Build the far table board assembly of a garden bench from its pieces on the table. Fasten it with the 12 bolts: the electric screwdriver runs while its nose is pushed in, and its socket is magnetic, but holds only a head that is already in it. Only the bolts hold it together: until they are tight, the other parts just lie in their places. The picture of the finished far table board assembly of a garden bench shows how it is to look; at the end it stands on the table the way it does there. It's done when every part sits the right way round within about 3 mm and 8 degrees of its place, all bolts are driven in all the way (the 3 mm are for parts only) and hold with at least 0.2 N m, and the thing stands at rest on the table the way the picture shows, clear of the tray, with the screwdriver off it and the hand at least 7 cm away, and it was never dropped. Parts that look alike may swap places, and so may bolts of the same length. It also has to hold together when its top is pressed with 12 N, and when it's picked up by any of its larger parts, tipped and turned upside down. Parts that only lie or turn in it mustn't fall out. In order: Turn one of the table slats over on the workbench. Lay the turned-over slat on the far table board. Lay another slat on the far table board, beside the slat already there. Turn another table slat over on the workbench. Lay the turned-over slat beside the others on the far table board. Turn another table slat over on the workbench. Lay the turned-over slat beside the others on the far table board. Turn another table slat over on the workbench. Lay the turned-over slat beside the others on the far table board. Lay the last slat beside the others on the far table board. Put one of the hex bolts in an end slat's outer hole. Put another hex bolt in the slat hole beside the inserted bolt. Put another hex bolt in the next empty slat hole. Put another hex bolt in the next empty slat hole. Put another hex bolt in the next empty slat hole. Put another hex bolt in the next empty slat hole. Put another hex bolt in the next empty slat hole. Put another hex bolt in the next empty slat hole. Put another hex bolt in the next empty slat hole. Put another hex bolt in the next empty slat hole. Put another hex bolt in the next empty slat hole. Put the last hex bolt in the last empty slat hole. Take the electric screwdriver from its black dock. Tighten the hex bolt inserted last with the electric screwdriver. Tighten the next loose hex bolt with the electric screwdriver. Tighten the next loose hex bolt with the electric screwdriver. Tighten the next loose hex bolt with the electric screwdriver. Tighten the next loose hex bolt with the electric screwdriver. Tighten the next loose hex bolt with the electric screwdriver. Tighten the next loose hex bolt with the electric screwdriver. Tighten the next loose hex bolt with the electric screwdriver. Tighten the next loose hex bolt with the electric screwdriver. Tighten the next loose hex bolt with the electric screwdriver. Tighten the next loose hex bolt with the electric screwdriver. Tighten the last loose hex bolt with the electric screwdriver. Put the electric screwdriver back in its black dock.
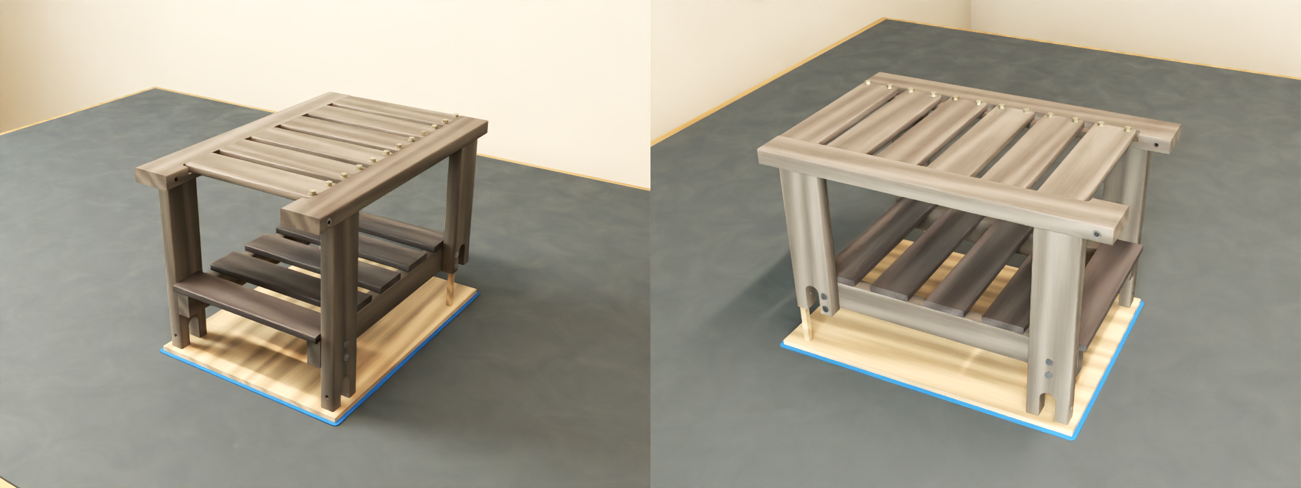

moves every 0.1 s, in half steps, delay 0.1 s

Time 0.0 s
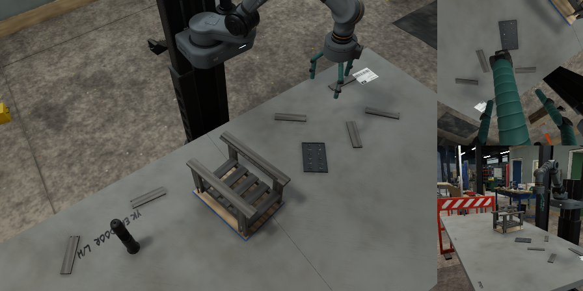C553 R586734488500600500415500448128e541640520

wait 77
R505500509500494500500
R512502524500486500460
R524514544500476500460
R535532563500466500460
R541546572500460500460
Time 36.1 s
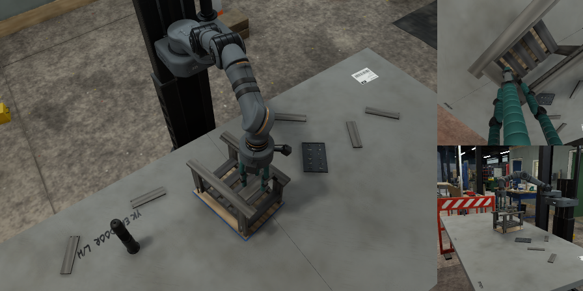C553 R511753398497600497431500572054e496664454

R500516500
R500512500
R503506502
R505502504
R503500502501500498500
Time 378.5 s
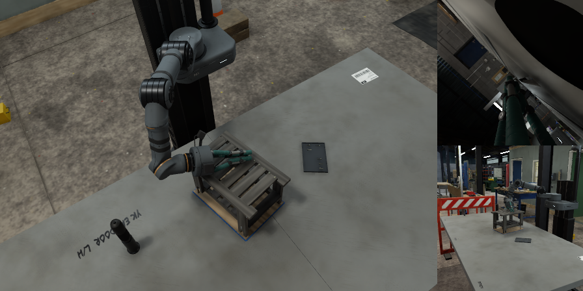C553 R506755428593525527476597492009e440686439

hold
hold
hold
hold
hold
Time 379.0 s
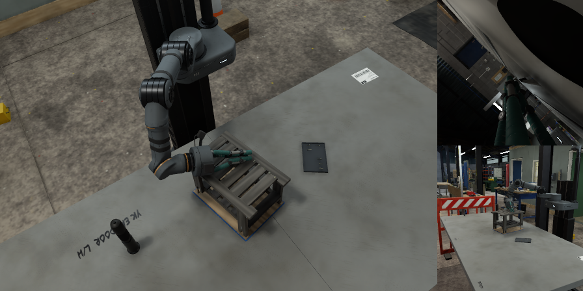C553 R506755428593525527476597492009e440686439

hold
hold
hold
hold
hold
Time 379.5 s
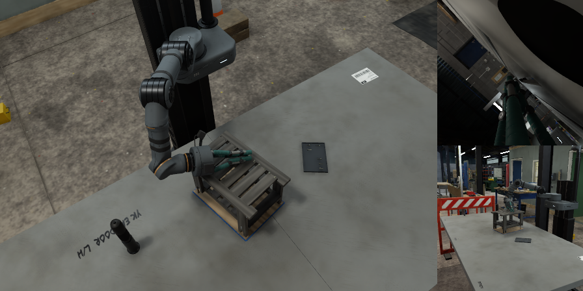C553 R506755428593525527476597492009e440686439

hold
hold
hold
hold
hold
hold
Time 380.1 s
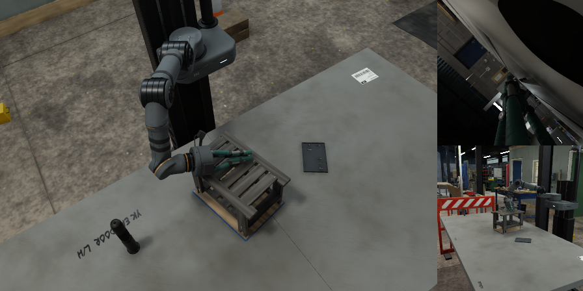C553 R506755428593525527476597492009e440686439

R502498501
hold
R500502500
hold
R498506499
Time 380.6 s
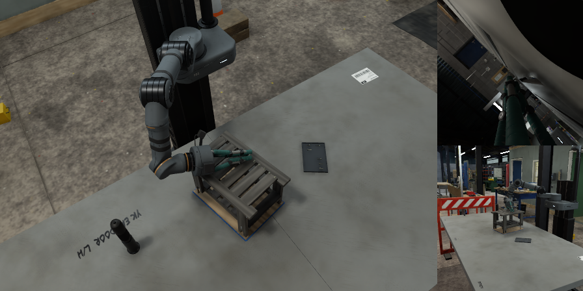C553 R506755428593525527476597492009e441686439

R500506500
R500506500
hold
hold
hold
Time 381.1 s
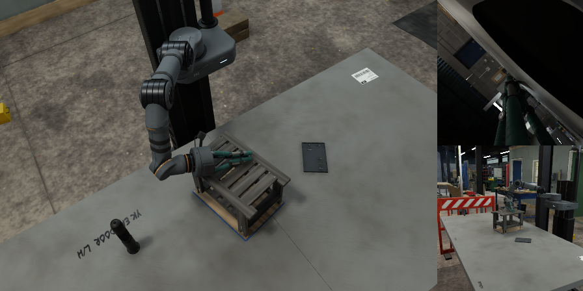C553 R506756428593525527476597492009e440687438

hold
hold
hold
hold
hold
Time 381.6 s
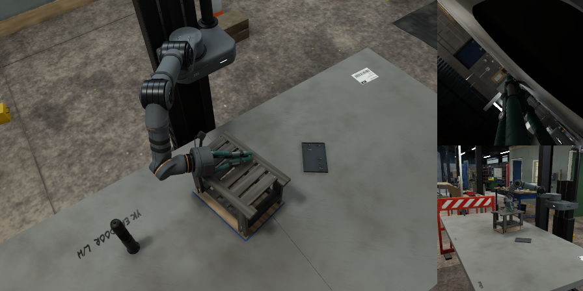C553 R506756428593525527476597492009e440687438

hold
hold
hold
hold
hold
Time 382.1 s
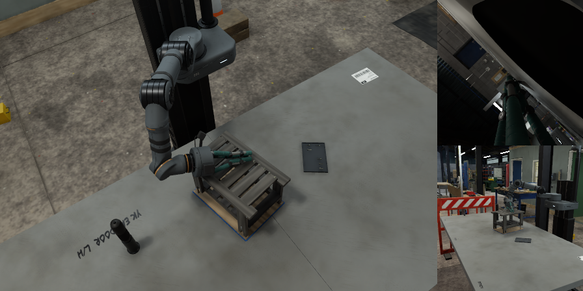C553 R506756428593525527476597492009e440687438

hold
R500500500500500500504
hold
hold
hold
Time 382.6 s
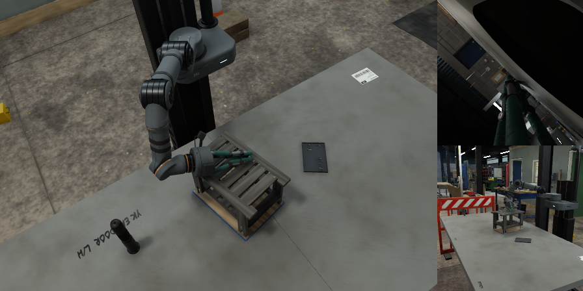C553 R506756428593525527476597492013e440687438

hold
hold
hold
hold
hold
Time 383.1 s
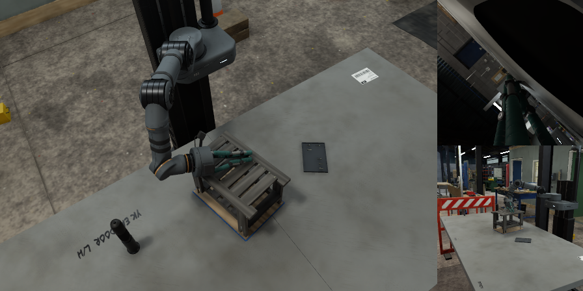C553 R506756428593525527476597492013e440687438

hold
hold
hold
hold
hold
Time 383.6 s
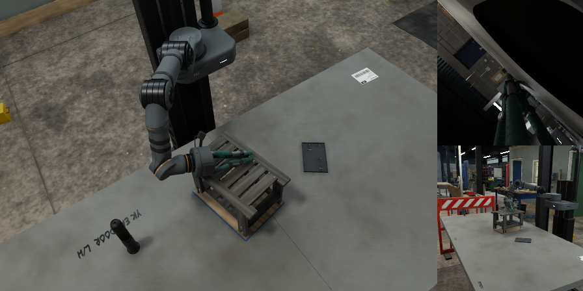C553 R506756428593525527476597492013e440687438

hold
R500498500
R497492500
R498476499
R504462501500500503500
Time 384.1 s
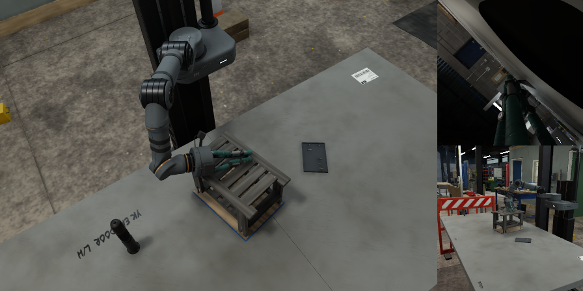C553 R506755428593526527476597492013e440685439

R539474512501502521500
R576494526501504541500
R600506534502506552500
R601510533500508556500
R595518531498510554500
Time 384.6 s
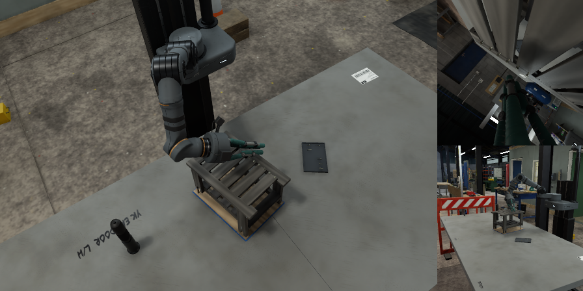C553 R522751433582552524448585495013e462662451

R592528531498512554500
R590542531498512552500
R585554530496512548500
R578564527494514544500
R573570526493514542500
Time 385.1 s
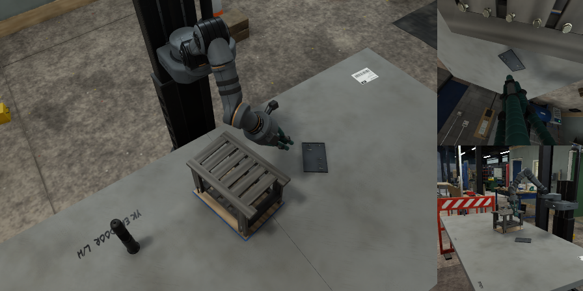C553 R546762442552584516415552501013e493656466

R569578525492512539500
R567582521492512537500
R564584519493512535500
R561584519492512534500
R558586520490512533500
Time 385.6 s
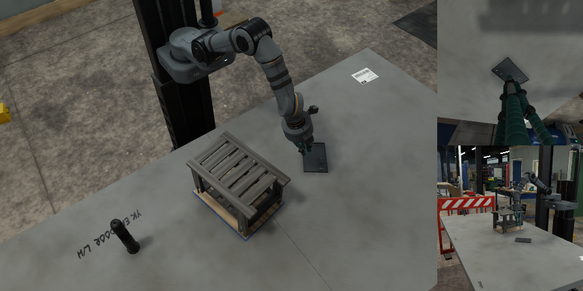C553 R564782448521597508403521510013e523671473

R554582519490512530500
R539568512492508524500
R522552507493506515500
R507530501
hold
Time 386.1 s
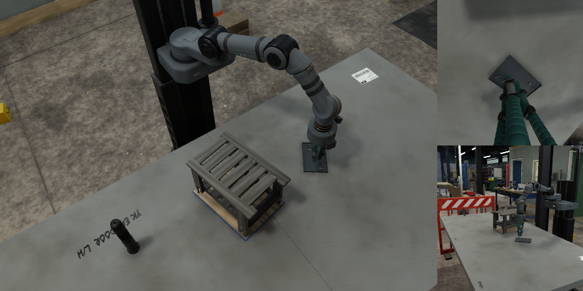C553 R576800452501600501401500517013e538690480

hold
R500500500499500502500
hold
hold
R498500499
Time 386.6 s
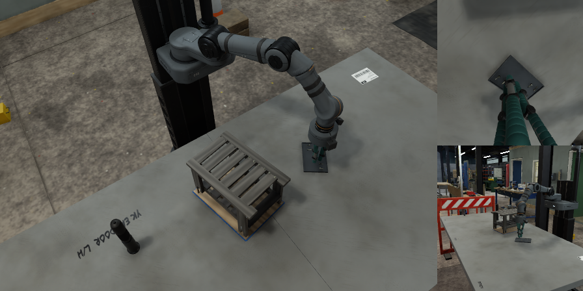C553 R576800452500600500401500517013e539690480

hold
hold
hold
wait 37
R502502501501500498500
R511506511501500493500
